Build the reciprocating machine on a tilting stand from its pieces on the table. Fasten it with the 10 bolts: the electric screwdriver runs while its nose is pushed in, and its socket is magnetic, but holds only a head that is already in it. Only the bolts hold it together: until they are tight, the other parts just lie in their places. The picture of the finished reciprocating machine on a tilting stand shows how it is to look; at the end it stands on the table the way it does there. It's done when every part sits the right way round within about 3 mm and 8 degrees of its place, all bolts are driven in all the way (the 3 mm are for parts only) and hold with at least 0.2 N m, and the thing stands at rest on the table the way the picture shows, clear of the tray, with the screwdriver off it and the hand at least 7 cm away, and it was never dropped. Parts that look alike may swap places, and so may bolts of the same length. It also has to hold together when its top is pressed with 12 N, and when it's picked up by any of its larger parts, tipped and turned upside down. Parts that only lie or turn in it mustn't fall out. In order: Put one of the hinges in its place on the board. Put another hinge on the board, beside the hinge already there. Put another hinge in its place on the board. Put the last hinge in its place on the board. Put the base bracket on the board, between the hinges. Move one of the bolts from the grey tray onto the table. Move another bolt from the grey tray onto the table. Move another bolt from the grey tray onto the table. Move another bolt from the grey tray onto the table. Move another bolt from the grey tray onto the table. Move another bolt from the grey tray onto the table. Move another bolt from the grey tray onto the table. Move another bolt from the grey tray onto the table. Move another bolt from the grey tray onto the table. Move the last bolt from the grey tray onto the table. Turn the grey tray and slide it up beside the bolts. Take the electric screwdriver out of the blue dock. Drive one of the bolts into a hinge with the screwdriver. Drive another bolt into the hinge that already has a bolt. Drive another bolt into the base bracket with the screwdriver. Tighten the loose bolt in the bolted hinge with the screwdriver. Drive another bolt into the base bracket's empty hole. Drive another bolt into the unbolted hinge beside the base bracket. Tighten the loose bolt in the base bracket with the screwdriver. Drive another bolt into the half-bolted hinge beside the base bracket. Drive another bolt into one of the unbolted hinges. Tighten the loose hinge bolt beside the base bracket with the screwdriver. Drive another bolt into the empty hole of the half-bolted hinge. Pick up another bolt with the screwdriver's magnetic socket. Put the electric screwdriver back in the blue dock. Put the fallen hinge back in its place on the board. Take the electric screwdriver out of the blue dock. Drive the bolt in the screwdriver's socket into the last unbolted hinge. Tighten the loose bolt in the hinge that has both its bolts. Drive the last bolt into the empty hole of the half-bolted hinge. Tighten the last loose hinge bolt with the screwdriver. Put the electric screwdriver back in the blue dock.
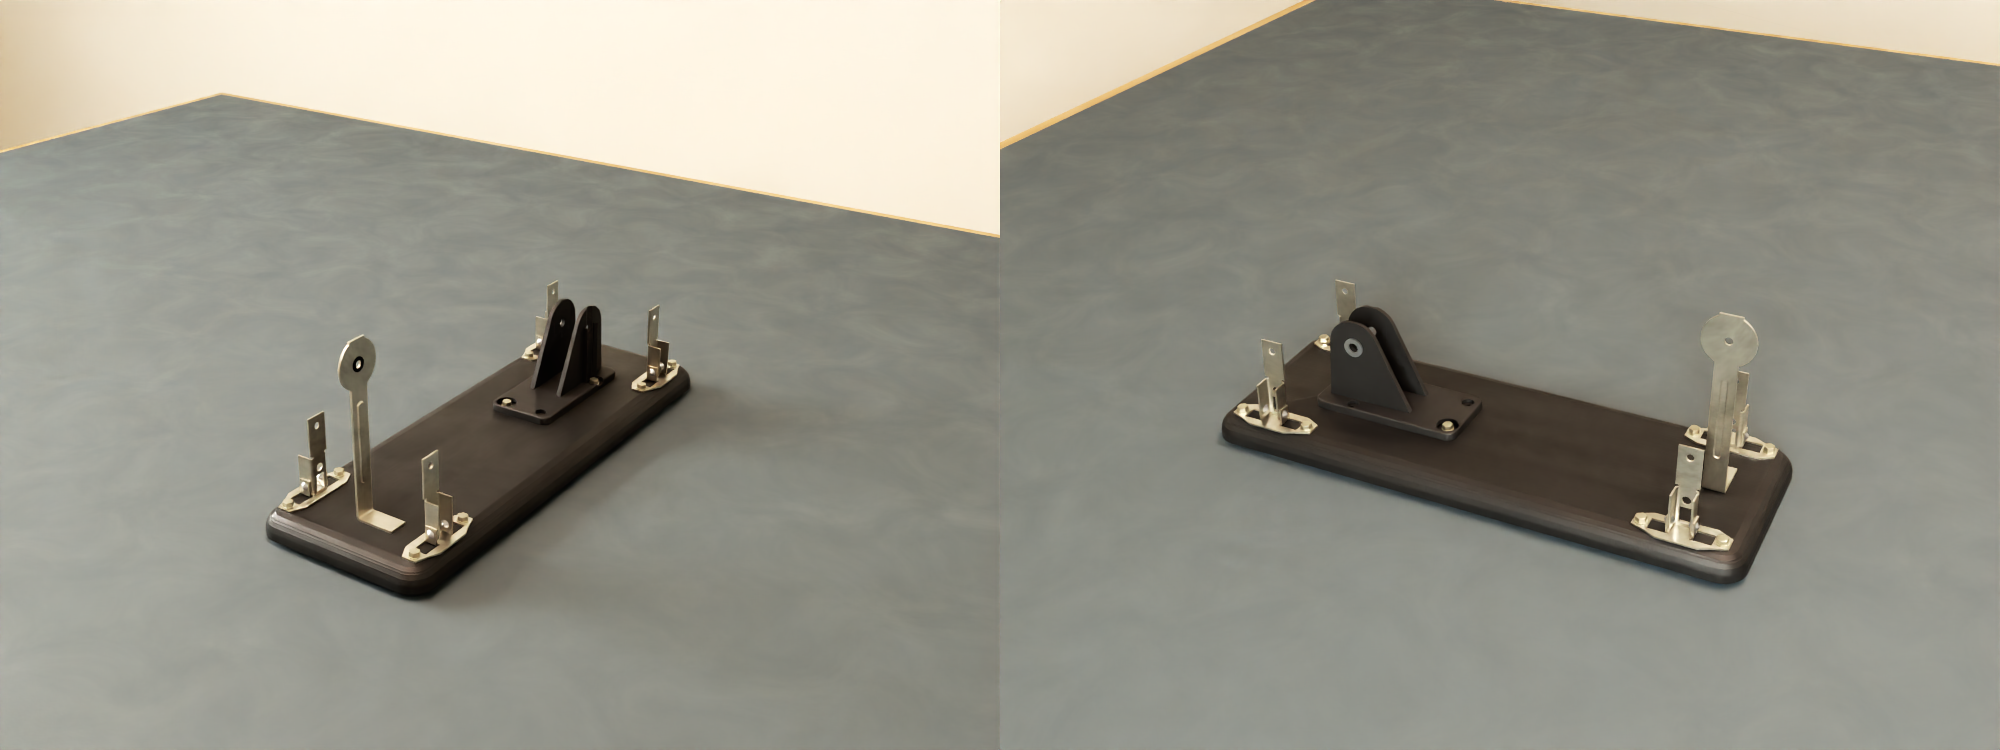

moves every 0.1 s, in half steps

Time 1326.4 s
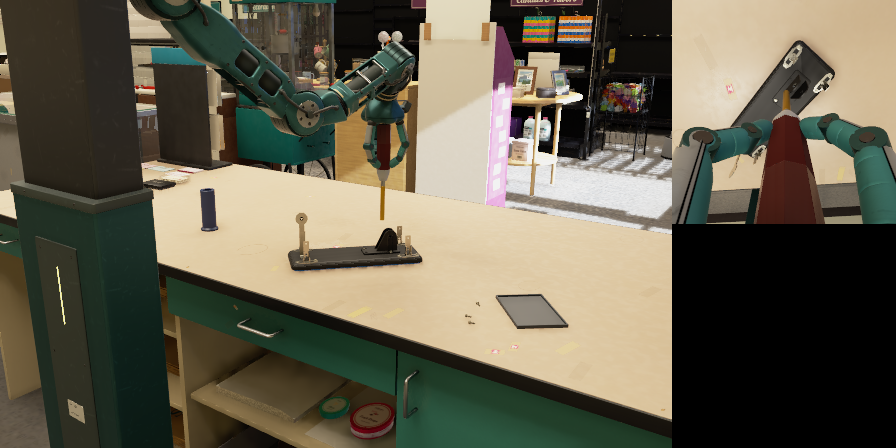C517 R529579640499600499533499406024t500481651i521512651m485509651e481542590

R534562518504486499500t502515492i461490476m528494484
R513554507t502515492i462490476m528494484
R502534501t502515492i462490476m528494484
R498514499t502515493i461490476m528494484
Rt502515493i461490476m528494484
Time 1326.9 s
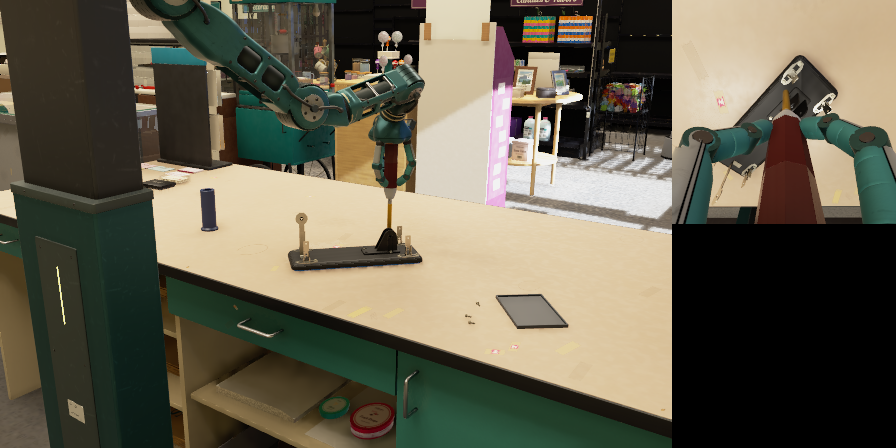C517 R532589642499600500536501407024t500481651i521512651m485509651e483539590

Rt502515493i461490476m528494484
R500498500501500498500t502515492i462490476m528494484
Rt502515492i462490476m528494484
Rt502515492i462490476m528494484
Rt502515493i461490477m528494484
Rt502515493i461490476m528494484
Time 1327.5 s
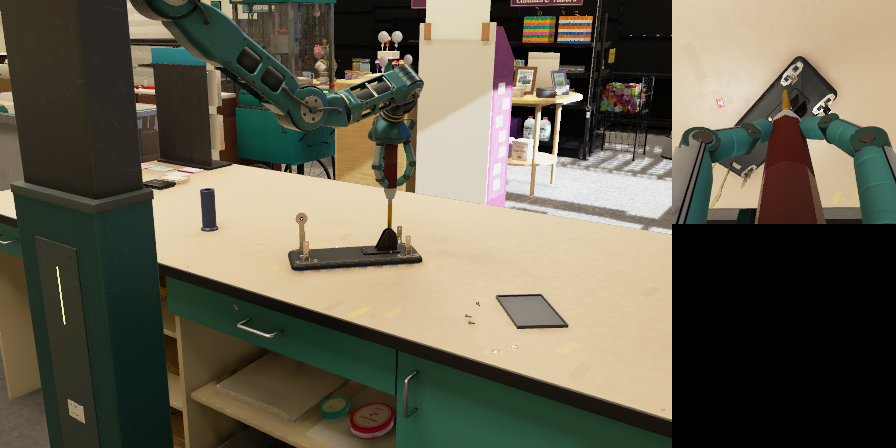C517 R532589642500600501536501407024t500481651i521512651m485509651e483539590

Rt502515493i461490476m528494484
Rt502515492i461490476m528494484
Rt502515492i462490476m528494484
Rt502515492i462490476m528494484
Rt502515493i461490476m528494484
Rt502514493i461490476m528494484
Rt502514493i461490476m528494484
Rt502515493i462490476m528494484
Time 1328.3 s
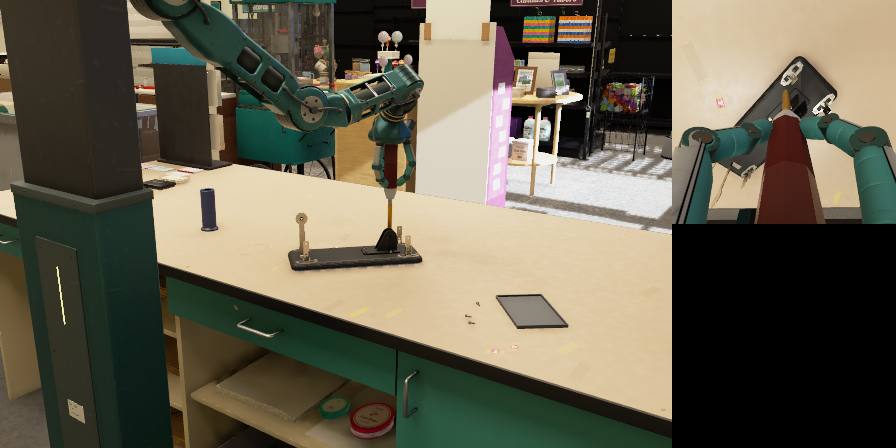C517 R532589642500600501536501407024t500481651i520512651m485509651e483539590

Rt502515493i462490476m528494484
Rt502515493i462490476m528494484
Rt502515492i462490476m528494484
Rt502515492i462490476m528494484
Rt502515493i462490477m528494485
Rt502515493i462490476m528494484
